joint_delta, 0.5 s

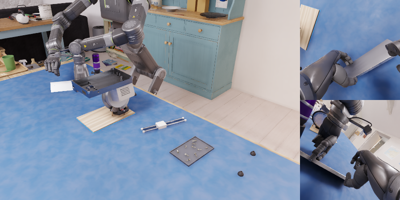R joints 56 17 -83 71 78 -11 -20, 542 91 74, 25 40 -88, 45 75 47, 19, tips 17 23 106, 17 71 108, 6 43 74, -10 40 66, -21 39 60. L joints 60 38 -84 86 65 -77 110, 451 169 28, -29 -49 -82, -42 -71 57, 47, tips 15 -12 124, 24 -73 125, 7 -74 125, -10 -43 56, -22 -42 51. Torso joints 342. Base. Camera 1047 1339 621, -61 -62 -49, -71 70 0

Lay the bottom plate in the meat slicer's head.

R386495613592209423676501t500500500i500500500m500500500r500500500l500500500 L487509527462566522431481t501489500i499505499m500503500r500500500l500500500 B500500500
